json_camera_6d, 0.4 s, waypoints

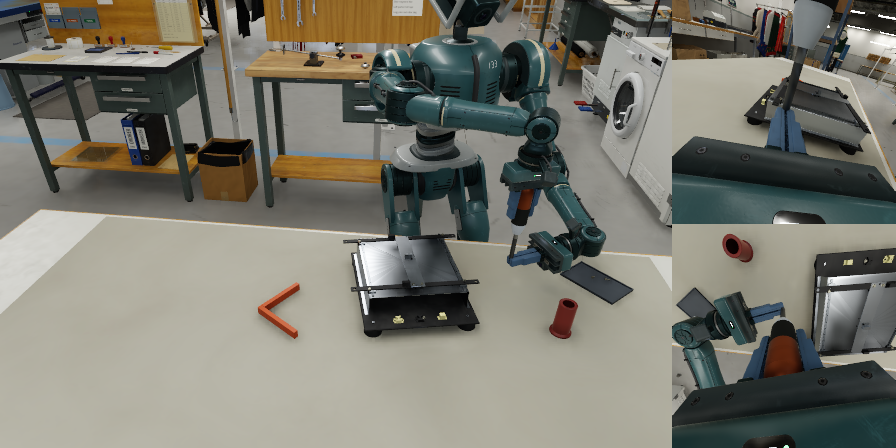R 418 -29 1096, 0 82 58, -97 13 -19, 34. L 429 88 1167, -97 21 -15, -24 -51 83, 2. Base. Camera 822, -2 -85 -53
{"right": {"position": [0.418, -0.029, 1.096], "rotation": [0.235, 0.562, -0.793, -0.972, 0.134, -0.194], "gripper": 0.034}, "left": {"position": [0.429, 0.088, 1.167], "rotation": [-0.096, -0.834, -0.543, -0.244, -0.509, 0.825], "gripper": 0.002}, "base": [0.000, 0.000, 0.000]}

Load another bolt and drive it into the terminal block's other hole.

{"right": {"position": [0.418, -0.028, 1.096], "rotation": [0.237, 0.560, -0.794, -0.972, 0.139, -0.192], "gripper": 0.000}, "left": {"position": [0.429, 0.089, 1.168], "rotation": [-0.096, -0.834, -0.543, -0.244, -0.509, 0.825], "gripper": 0.011}, "base": [0.000, 0.000, -0.001]}
